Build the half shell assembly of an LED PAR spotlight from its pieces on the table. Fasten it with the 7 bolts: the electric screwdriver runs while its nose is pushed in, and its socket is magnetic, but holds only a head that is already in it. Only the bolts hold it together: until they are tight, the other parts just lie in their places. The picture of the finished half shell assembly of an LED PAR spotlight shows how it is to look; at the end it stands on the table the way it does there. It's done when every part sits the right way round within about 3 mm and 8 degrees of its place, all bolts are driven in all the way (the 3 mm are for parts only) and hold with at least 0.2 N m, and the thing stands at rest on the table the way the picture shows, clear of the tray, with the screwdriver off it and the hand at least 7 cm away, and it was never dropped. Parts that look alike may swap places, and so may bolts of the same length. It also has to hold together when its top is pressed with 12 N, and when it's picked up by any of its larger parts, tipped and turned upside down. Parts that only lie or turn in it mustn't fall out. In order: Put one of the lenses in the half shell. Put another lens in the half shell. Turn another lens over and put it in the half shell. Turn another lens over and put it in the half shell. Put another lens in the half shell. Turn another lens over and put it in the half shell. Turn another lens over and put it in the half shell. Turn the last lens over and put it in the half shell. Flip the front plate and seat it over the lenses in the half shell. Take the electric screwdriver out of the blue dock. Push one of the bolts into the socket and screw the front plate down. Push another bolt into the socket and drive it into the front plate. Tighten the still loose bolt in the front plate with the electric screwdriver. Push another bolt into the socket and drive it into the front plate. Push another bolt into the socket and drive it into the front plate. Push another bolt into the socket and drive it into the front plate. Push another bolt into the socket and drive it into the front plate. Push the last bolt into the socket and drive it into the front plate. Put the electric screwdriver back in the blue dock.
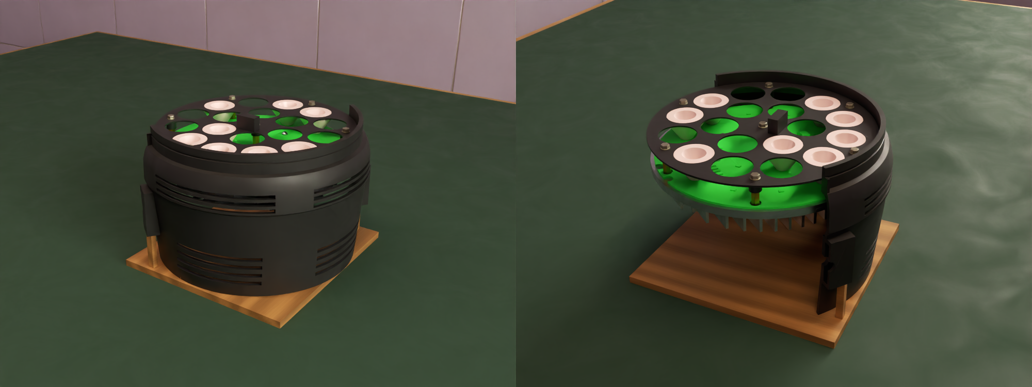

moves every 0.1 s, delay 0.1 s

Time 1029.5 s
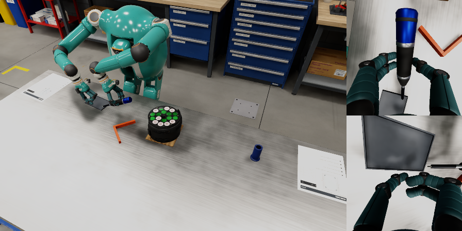C542 R370738551531594490590467470000t500500645i512511608m488511609e313687621 L418724537543589485468500405028t500523645i512478646m488478646e459640527

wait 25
L498496499
L495492496501500501500
L488490489501500504500
L481490481502500506500
L472493472503500508500
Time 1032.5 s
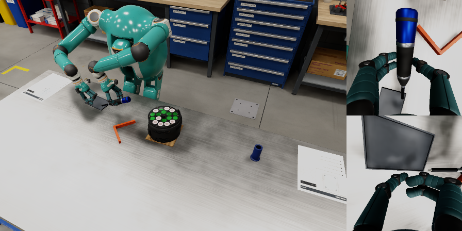C542 R370738551531594490590467470000t500500645i512511608m488511609e313686621 L416722534541590486468500405028t500523645i512478646m488478646e459639527

L465496465504500511500
L462498463504500512500
L462499465503500512500
L464504474503500512500
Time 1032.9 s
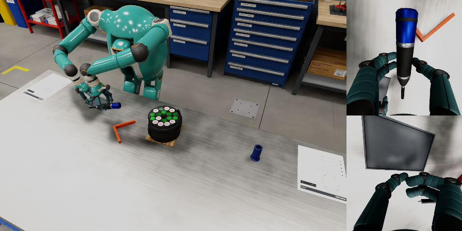C542 R370738551531594490590467470000t500500645i512511608m488511609e313687621 L400720519526596492468501405028t500523645i512478646m488478646e455642528

L466511486503500512500
L470520504503500512500
L474526517503501512500
L480528521503501510500
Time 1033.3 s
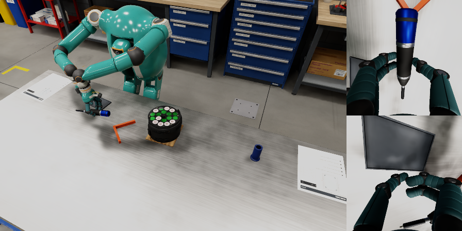C542 R370738551531594490590467470000t500500645i512511608m488511609e313686621 L386727515509600498468500405028t500523645i512478646m488478646e451650530

L485526518502500508500
L492521512
L497516506501500502500
L499510502
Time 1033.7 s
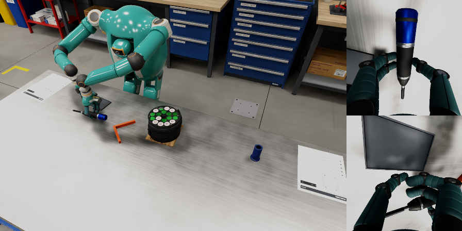C542 R370738551531594490590467470000t500500645i512511608m488511609e313687621 L380737522500600500468500405028t500523645i512478646m488478646e451655531

L500506501
hold
hold
L500499500
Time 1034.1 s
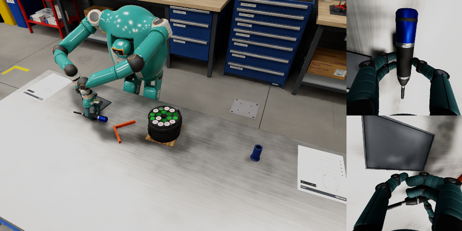C542 R370738551531594490590467470000t500500645i512511608m488511609e313686621 L380740522499600501468500405028t500523645i512478646m488478646e451657532

hold
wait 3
L500499500
L500500500
L500501501
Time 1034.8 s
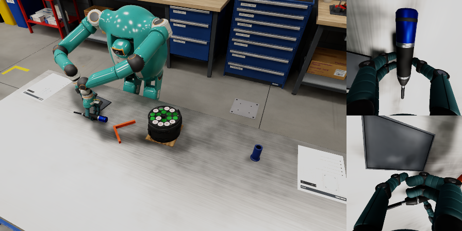C542 R370738551531594490590467470000t500500645i512511608m488511609e313686621 L380741522499600501468500405028t500523645i512478646m488478646e451658532

L500502501
hold
L501501500
L501501499
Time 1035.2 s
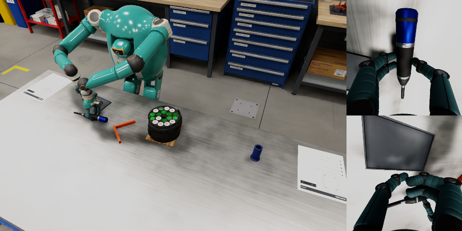C542 R370738551531594490590467470000t500500645i512511608m488511609e313686621 L380742522499600501467500405028t500523645i512478646m488478646e450658532

L501501500
L500499500
hold
hold
hold
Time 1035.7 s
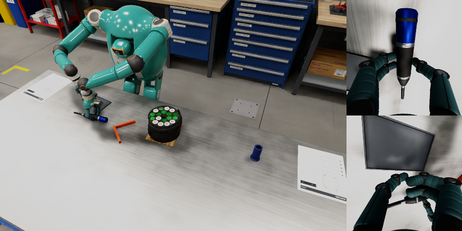C542 R370738551531594490590467470000t500500645i512511608m488511609e313687621 L380742522499600501467500405028t500523645i512478646m488478646e450658532

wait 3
Li500518494m500519493
L501500500t500488496i500509497m500510497
Lt500501500i500500501m500500501
Lt500502500i500499500m500499500
Lt500502500i500497500m500497500
Lt500503499i500496499m500496499
Lt500504500i500496500m500495500
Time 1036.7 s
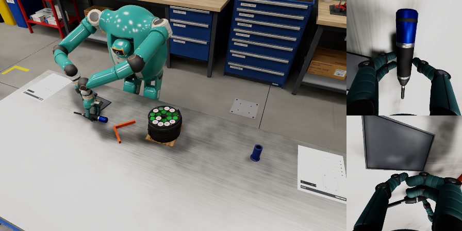C542 R370738551531594490590467470000t500500645i512511608m488511609e313687621 L380742522499600501468500405034t500527646i512475647m488475646e451658532

Li500497500
Li500498500
hold
hold
hold
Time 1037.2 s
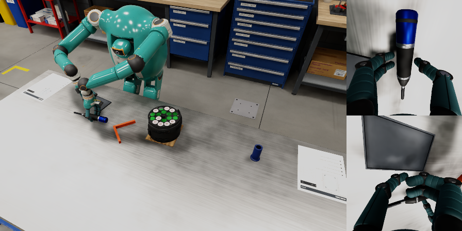C542 R370738551531594490590467470000t500500645i512511608m488511609e313687621 L380742522499600501467500405041t500530646i512471646m488471646e451658532

hold
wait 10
L499501500499499499500
L498501500
L498501500
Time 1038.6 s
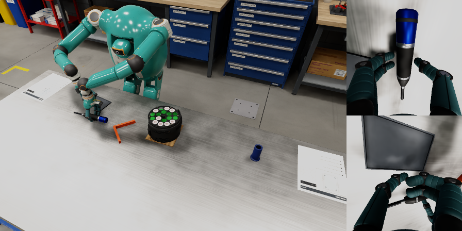C542 R370738551531594490590467470000t500500645i512511608m488511609e313686621 L380742522500600500468500405041t500530646i512471646m488471646e450658532

hold
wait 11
Lt500495500i500504500m500505500
hold
Lt500495500i500504500
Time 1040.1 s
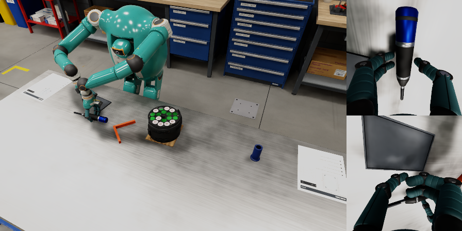C542 R370738551531594490590467470000t500500645i512511608m488511609e313686621 L380742522500600500468500405037t500528646i512473646m488474646e449658532

Lt500495500i500504500m500505500
Lt500498500i500504500m500500501
Lt500496499i500502500m500502500
Lt500487496i500509498m500510497
Lt500478491i500516495m500518494
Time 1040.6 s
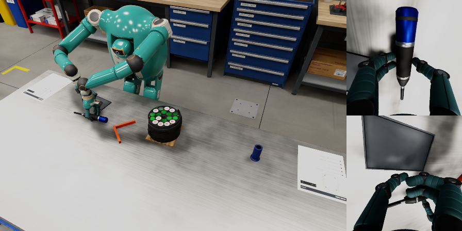C542 R370738551531594490590467470000t500500645i512511608m488511609e313687621 L380742522500600500468500405031t500524646i512476647m488476647e449658532

Lt500475489i500519493m500520493
Lt500474489i500520493m500521493
Lt500475489m500521492
hold
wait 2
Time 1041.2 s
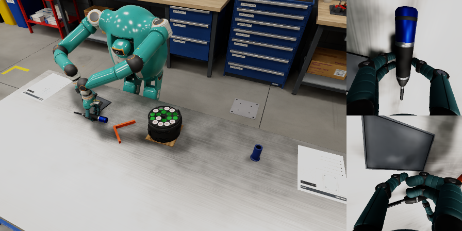C542 R370738551531594490590467470000t500500645i512511608m488511609e313686621 L380742522500600500468500405028t500522645i512477646m488477646e449659532

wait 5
Li500521493
hold
hold
hold
hold
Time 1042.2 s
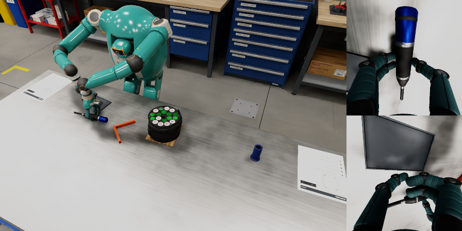C542 R370738551531594490590467470000t500500645i512511608m488511609e313686621 L380742522500600500468500405028t500522645i512477646m488477646e449659532

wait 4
L500497500
L500492500
L503483499501497500500
L509475499504493500500t500476490
L518468498508486499500
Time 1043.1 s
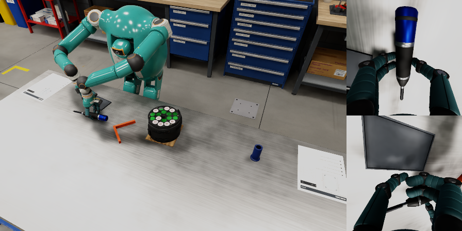C542 R370738551531594490590467470000t500500645i512511608m488511609e313686621 L381736522500600502473502404028t500522645i512477646m488477646e452655531

L528464497513479498500
L534463495517473497500
L538465495520468496500
L538467496521466496500
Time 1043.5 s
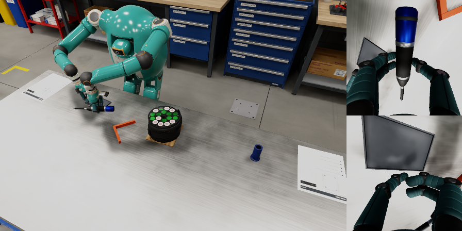C542 R370738551531594490590467470000t500500645i512511608m488511609e313686621 L395721521498597525511525404028t500522645i512477646m488477646e467650525

L537468497521466496500
L535470497522467496500
L534470495522467496500
L532471493522467496500
